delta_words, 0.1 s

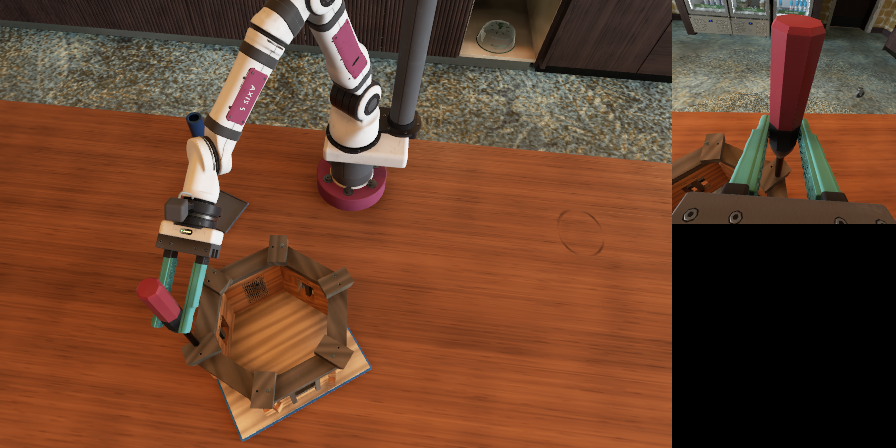R -229 633 233, -18 43 -88, -98 1 21, 30. Camera 936, 0 85 53, 100 0 0

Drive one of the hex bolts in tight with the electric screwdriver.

R down 3 tipaway 0 close 30
